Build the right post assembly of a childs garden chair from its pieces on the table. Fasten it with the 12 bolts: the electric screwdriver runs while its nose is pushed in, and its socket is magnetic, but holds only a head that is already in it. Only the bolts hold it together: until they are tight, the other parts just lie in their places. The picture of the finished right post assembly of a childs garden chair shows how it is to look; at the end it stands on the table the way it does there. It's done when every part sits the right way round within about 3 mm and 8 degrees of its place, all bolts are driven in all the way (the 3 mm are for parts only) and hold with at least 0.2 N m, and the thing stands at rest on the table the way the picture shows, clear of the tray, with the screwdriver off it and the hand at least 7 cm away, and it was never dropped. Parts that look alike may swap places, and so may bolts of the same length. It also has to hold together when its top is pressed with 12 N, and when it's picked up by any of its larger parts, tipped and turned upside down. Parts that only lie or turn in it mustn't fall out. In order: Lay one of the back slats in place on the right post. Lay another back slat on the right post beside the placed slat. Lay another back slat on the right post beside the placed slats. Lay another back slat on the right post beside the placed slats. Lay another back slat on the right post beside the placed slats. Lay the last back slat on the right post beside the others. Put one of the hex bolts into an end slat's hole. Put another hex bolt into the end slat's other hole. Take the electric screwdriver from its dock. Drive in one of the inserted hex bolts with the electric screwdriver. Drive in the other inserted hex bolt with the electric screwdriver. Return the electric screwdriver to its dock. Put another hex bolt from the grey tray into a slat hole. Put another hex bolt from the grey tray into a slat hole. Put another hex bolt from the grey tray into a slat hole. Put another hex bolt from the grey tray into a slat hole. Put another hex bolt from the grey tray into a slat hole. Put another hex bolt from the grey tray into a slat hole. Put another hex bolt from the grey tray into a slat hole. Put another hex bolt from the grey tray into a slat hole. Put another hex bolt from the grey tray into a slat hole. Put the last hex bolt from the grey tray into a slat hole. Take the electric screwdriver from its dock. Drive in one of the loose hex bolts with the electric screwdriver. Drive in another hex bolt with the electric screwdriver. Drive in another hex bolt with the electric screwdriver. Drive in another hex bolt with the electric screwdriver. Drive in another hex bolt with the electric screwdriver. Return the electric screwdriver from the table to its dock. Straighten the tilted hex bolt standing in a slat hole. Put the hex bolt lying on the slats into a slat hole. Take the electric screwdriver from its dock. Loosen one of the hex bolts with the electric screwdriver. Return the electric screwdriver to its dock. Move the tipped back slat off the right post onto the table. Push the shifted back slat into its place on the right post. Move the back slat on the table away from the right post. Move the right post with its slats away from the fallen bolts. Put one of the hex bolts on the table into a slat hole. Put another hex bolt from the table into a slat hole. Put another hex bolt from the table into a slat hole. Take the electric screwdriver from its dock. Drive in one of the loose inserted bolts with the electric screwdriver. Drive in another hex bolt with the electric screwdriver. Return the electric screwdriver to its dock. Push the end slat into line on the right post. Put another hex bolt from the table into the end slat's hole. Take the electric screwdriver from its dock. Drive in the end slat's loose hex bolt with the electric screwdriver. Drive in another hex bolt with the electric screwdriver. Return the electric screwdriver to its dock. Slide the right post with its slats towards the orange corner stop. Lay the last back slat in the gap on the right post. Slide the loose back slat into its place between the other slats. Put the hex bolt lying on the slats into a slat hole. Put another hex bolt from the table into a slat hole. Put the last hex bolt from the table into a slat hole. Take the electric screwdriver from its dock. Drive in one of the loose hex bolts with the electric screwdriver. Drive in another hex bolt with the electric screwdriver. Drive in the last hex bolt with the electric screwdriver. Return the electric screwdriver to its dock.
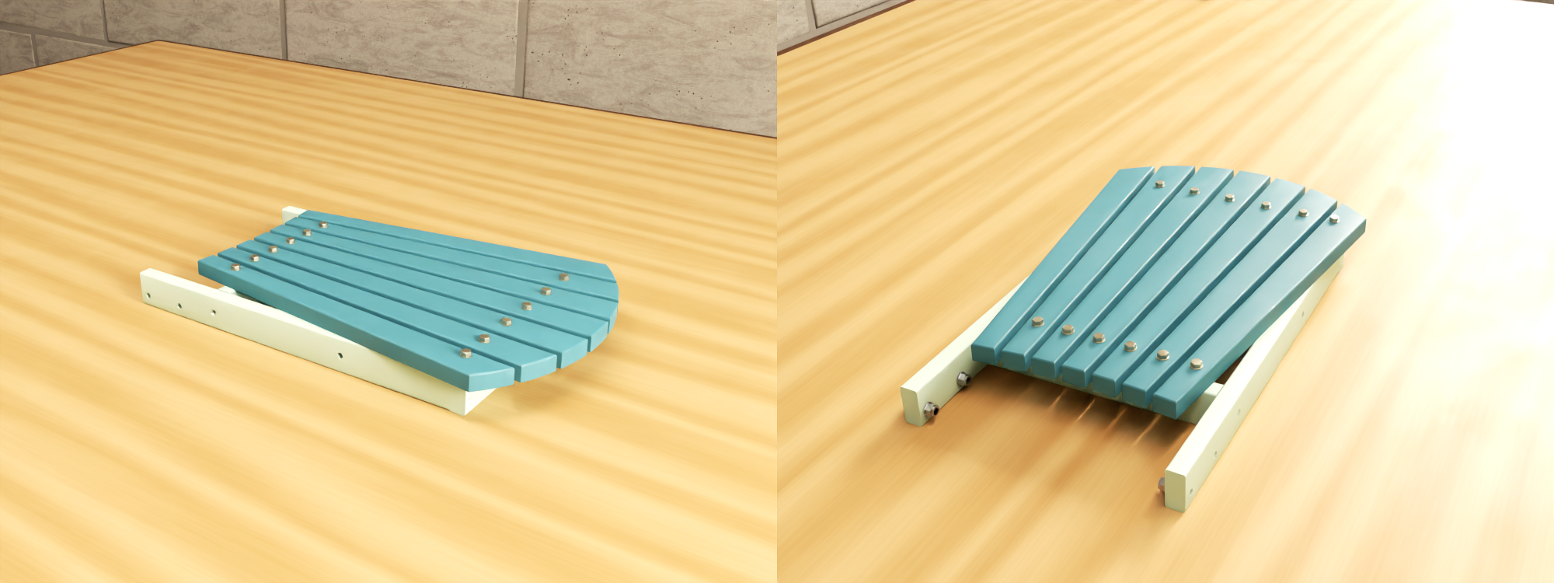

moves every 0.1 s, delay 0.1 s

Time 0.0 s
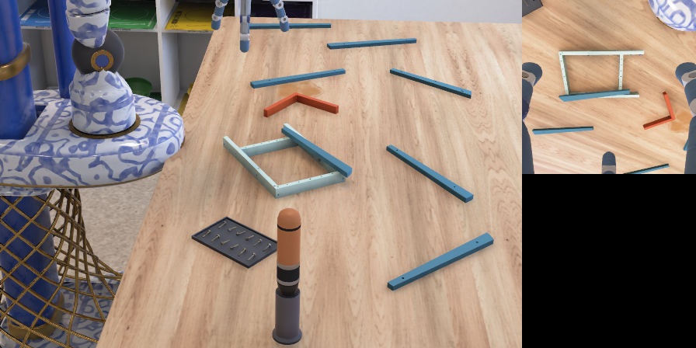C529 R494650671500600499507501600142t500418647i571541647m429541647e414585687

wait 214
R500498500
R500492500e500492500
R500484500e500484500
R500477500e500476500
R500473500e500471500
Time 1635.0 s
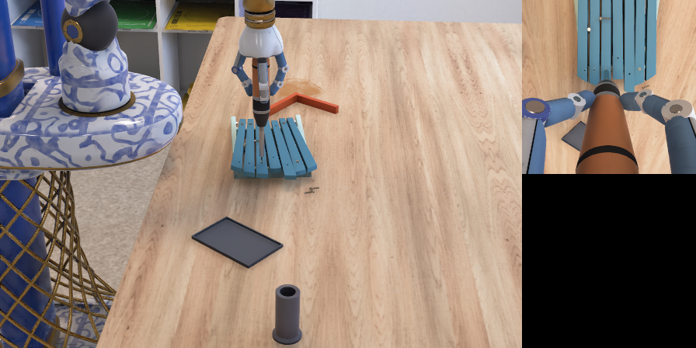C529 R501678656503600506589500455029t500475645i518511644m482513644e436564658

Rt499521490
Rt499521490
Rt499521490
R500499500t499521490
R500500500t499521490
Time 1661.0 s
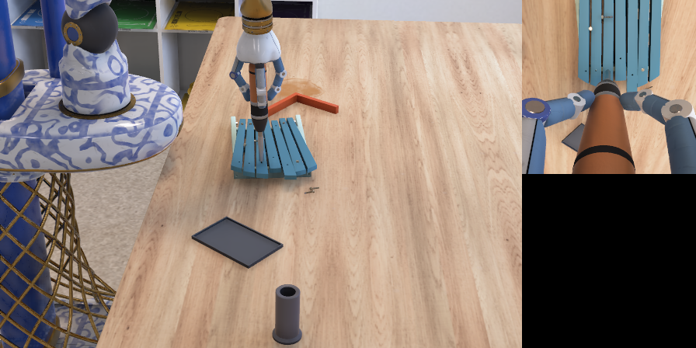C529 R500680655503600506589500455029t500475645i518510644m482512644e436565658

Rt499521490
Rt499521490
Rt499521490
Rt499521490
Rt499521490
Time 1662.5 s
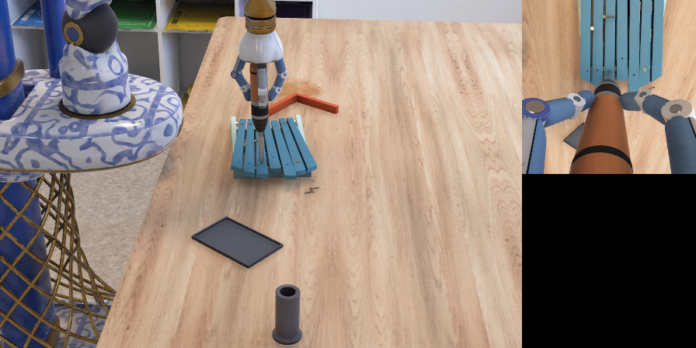C529 R501680655499600506589503455029t500475645i518510644m482512644e439566658

Rt499521490i481490489
R500499501500500501500t499521490
R500499500t499521490
Rt499521490m523483484
Rt499521489
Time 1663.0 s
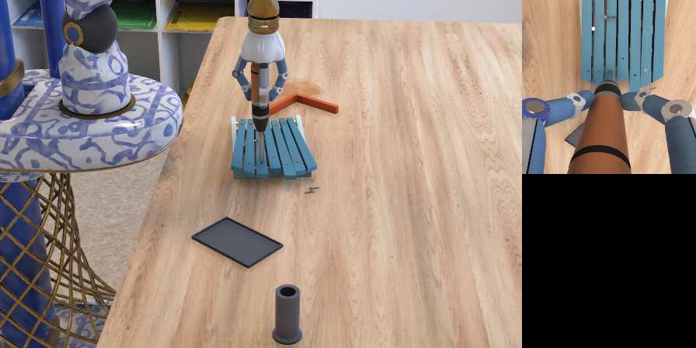C529 R501680655497600505589505455029t500475645i518510644m482512644e440566657

Rt499521489
Rt499521490
Rt499521490
Rt499521490
Rt499521490
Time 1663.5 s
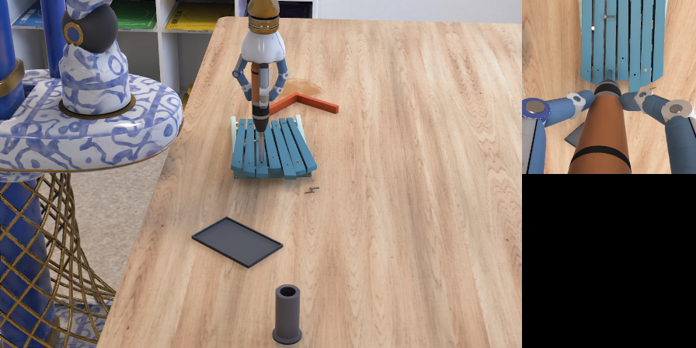C529 R501680655497600505589505455029t500475645i518510644m482512644e439566657

Rt499521490
Rt499521490
Rt499521490
Rt499521490
Rt499521490
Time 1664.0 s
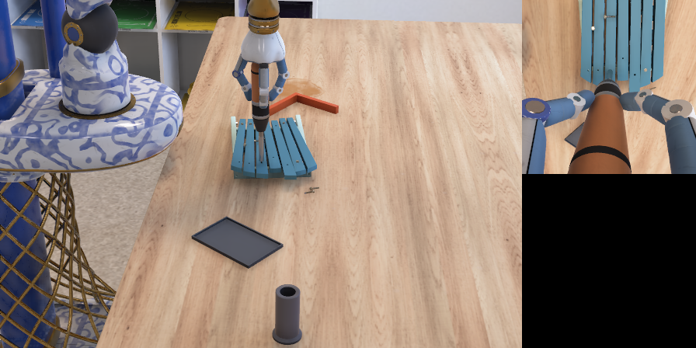C529 R501680655497600505589505455029t500475645i518510644m482512644e439566657

Rt499521490
Rt499521490
Rt499521490
Rt499521490
Rt499521490
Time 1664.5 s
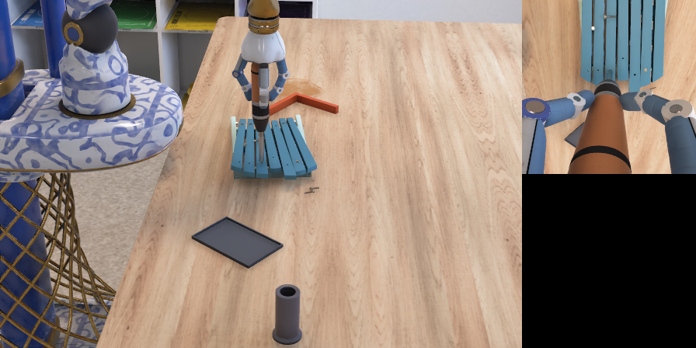C529 R501680655497600505589505455029t500475645i518510644m482512644e439566657

Rt499521490
Rt499521490
Rt499521490
Rt499521490
Rt499521490
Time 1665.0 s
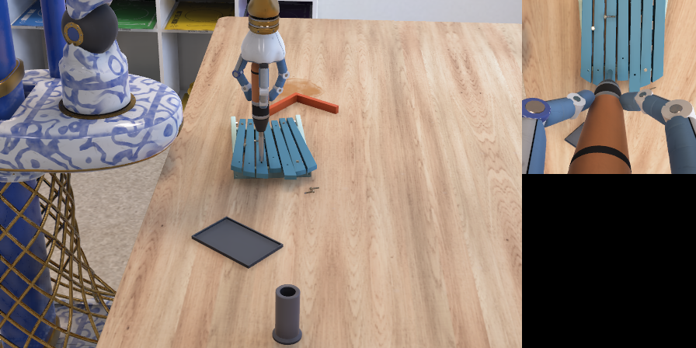C529 R501680655497600505589505455029t500475645i518510644m482512644e440566657

Rt499522490
Rt499522490i482490490
Rt499522490
Rt499522489
Rt499522489
Rt499522489
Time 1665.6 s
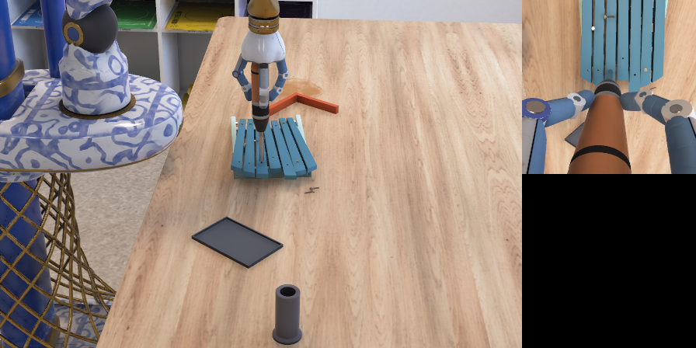C529 R501680655497600505589505455029t500475646i518510644m482512644e440566657

R500499500500500502500t499522489
R500499500500500503500t499522489
R500498500500500503500t499522489
R500498500500500503500t499522489
Rt499522489
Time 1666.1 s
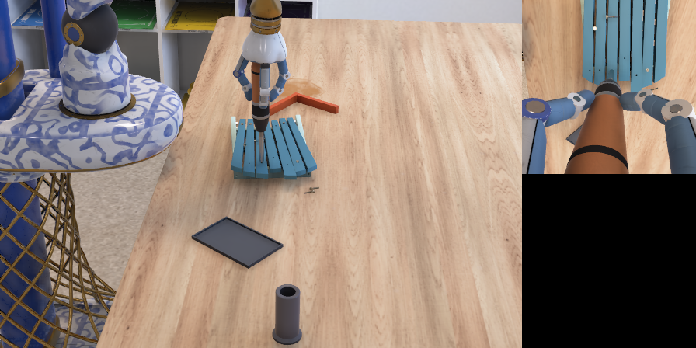C529 R501680655495600505589507454029t500475646i518510644m482512644e441567657

Rt499522489
Rt499522489
Rt499522489
Rt499522489
Rt499522489
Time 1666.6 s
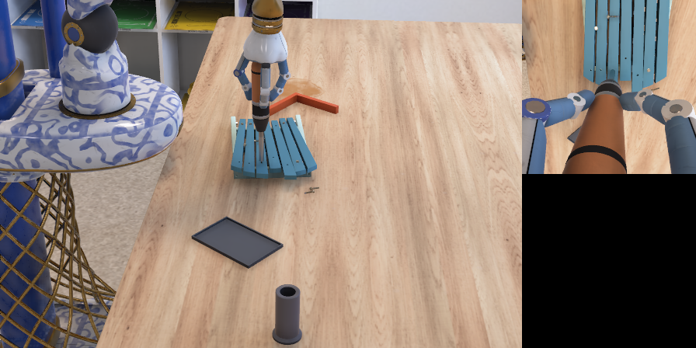C529 R501680655493600505589508454029t500475646i518510644m482512644e442567657

Rt499522489
Rt499522489
Rt499522489
Rt499522489
Rt499522489
Rt499522489
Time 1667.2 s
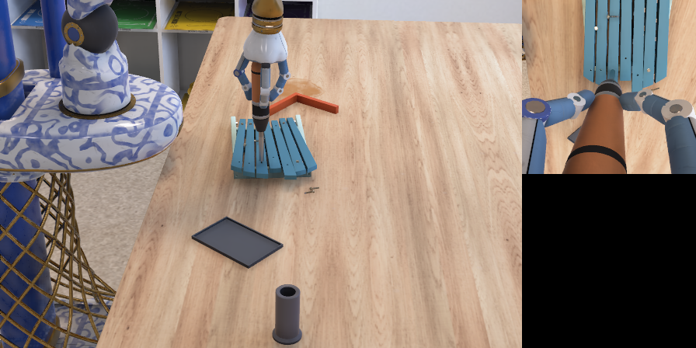C529 R501680655493600505589508454029t500475646i518510644m482512644e442567657

Rt499522489
Rt499522489
Rt499522489
Rt499522489
Rt499522489
Rt499522489
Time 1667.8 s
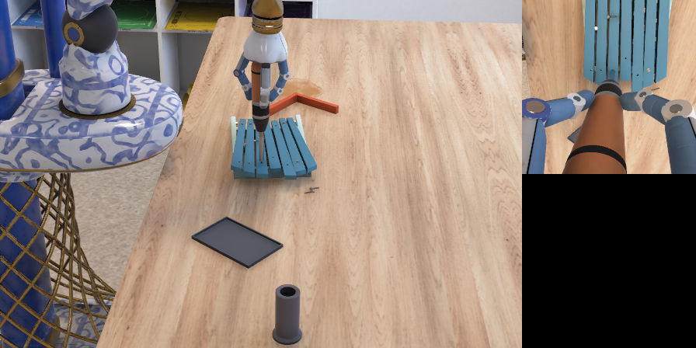C529 R501680655493600505589508454029t500475646i518510644m482512644e442567657

Rt499522489
Rt499522489
Rt499522489
Rt499522489i483490491
Rt499522489
Rt499522489
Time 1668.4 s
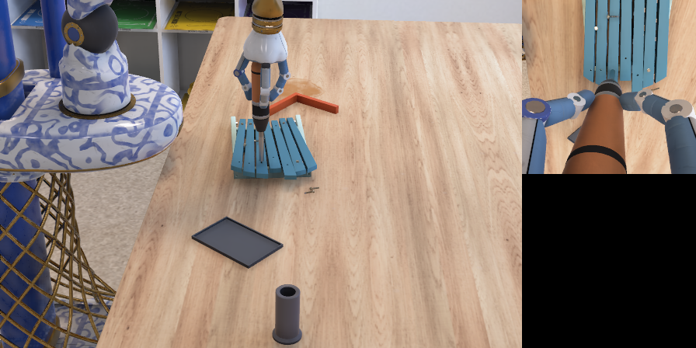C529 R501680655493600505589508454029t500475646i518510644m482512644e442567657

Rt499522489
Rt499522489
Rt499522489
Rt499522489
Rt499522489
